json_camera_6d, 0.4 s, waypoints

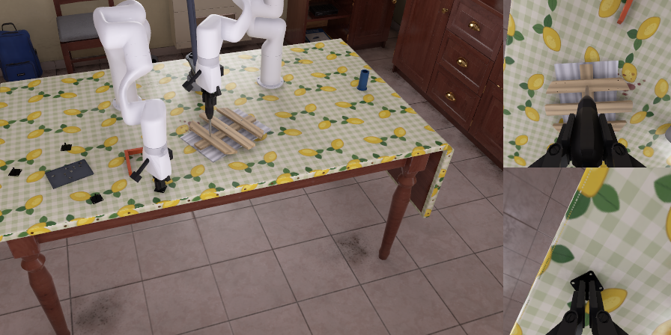R -320 50 1724, -3 76 65, -74 -45 49, 5. L -156 -257 1820, -3 76 65, -65 -51 57, 31. Camera 1961, 3 -76 -65
{"right": {"position": [-0.320, 0.050, 1.724], "rotation": [-0.667, 0.469, -0.578, -0.744, -0.454, 0.490], "gripper": 0.005}, "left": {"position": [-0.156, -0.257, 1.820], "rotation": [-0.760, 0.400, -0.513, -0.649, -0.507, 0.566], "gripper": 0.031}}

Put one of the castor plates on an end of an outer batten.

{"right": {"position": [-0.320, 0.050, 1.723], "rotation": [-0.668, 0.469, -0.578, -0.744, -0.454, 0.491], "gripper": 0.000}, "left": {"position": [-0.156, -0.253, 1.823], "rotation": [-0.760, 0.399, -0.513, -0.649, -0.507, 0.568], "gripper": 0.000}}
